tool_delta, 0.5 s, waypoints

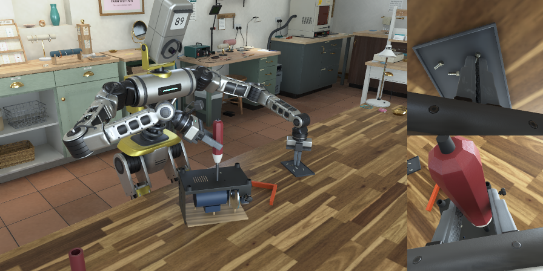R 49 480 1102, 83 56 4, 5 0 -100, 33. L 442 756 1517, 1 100 0, 97 -1 -23, 2. Base. Camera 1531, 0 38 93, 100 0 0

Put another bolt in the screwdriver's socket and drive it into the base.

R496501504500499500490 L477490465488509520502
